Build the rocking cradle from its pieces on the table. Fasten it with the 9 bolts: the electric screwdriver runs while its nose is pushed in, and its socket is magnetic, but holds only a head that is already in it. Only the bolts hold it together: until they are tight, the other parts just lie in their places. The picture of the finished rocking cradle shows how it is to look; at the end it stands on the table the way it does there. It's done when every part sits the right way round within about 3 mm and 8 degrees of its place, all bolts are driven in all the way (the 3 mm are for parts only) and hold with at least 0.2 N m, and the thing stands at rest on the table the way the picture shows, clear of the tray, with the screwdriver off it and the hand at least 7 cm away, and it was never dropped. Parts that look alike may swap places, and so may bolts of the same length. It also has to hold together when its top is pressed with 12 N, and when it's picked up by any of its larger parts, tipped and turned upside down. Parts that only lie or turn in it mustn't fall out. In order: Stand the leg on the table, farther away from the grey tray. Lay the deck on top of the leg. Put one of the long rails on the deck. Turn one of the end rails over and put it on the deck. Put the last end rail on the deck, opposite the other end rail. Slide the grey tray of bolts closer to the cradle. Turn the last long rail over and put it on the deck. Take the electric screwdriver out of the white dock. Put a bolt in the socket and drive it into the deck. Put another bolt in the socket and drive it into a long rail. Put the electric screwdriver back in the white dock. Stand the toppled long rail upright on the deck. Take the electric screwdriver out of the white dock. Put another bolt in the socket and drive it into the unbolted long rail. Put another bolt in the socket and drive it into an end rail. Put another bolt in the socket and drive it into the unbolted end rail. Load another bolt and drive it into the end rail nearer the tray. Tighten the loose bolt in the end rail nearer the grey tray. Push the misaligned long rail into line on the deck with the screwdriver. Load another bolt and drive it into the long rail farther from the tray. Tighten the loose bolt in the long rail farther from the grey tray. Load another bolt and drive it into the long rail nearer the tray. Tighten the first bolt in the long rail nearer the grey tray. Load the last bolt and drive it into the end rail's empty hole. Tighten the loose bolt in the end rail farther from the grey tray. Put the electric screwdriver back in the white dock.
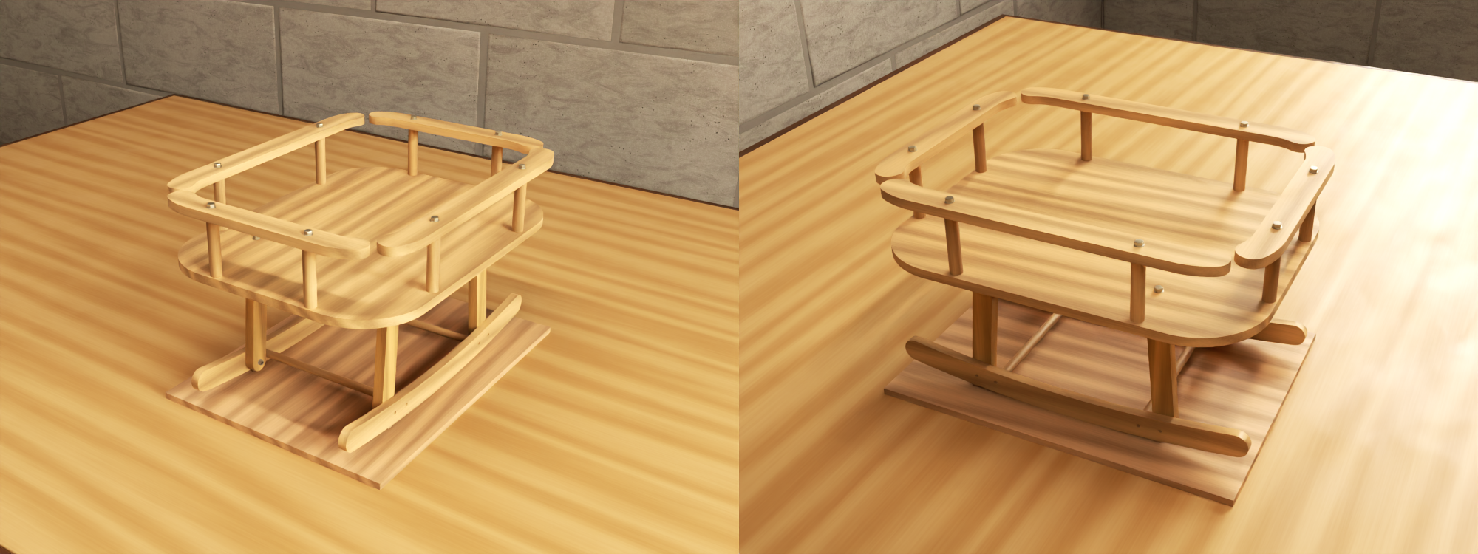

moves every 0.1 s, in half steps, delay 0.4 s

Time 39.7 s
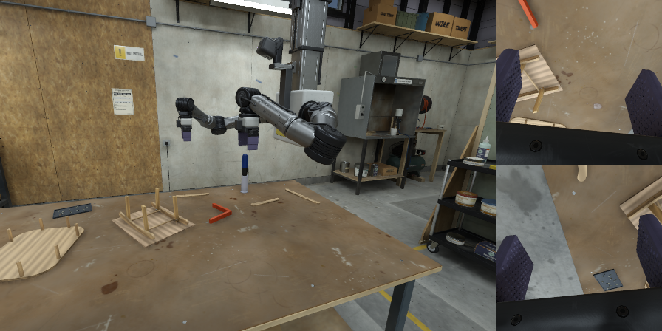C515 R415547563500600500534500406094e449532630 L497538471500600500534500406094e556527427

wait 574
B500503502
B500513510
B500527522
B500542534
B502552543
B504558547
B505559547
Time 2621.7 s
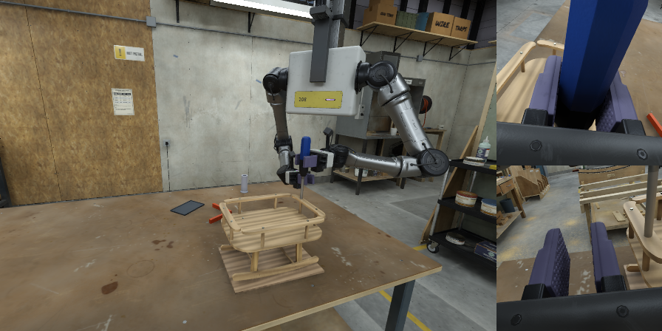C515 R559569469534483407406499466022e551554589 L542544444413501451452501587032e664548457

hold
hold
hold
hold
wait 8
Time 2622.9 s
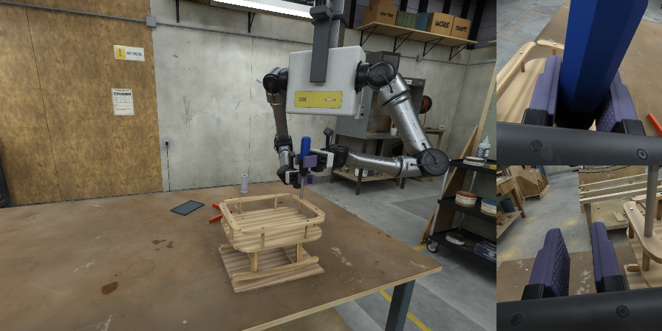C515 R559569469534483407406499466022e551554589 L542544444413501452452501587032e664548457

hold
hold
hold
hold
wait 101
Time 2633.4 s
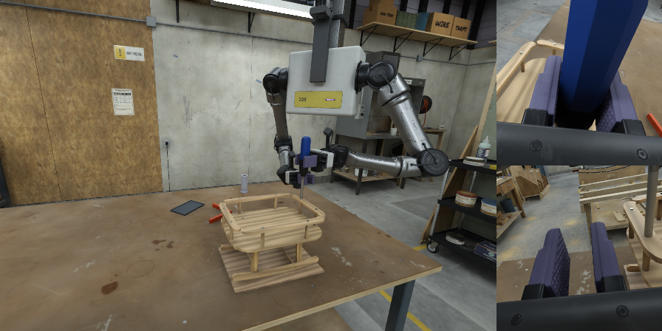C515 R559569469534483407406499466022e551554589 L542544444413501452452501587032e664548457

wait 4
L500504503
L501474501501496499500
L503436500501490499500
L503438500501492501500
L500470500
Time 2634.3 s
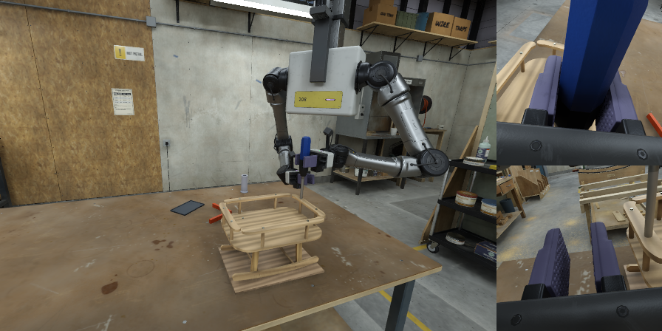C515 R559569469534483407406499466022e551554589 L542544444413501452452501587032e664548457

hold
hold
hold
B500499499
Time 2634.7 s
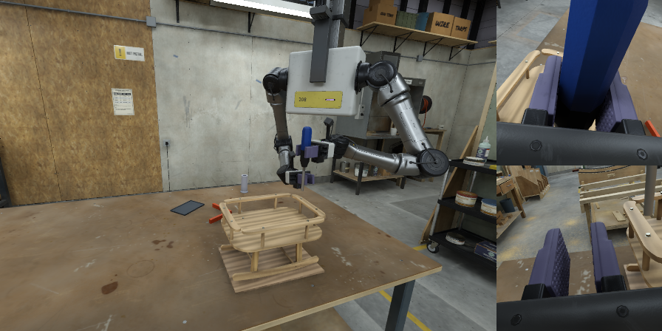C515 R559569469534483407406499466022e551554589 L542535444415502448448500585032e661548455

B497496493
B492490483
B487482471
B482475460
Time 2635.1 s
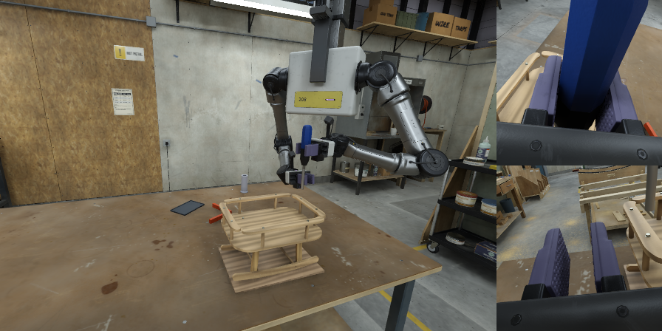C515 R559569469534483407406499466022e551554589 L542535444415502448448500585032e661548455

B478469450
B475462441
B474455434
B474449428
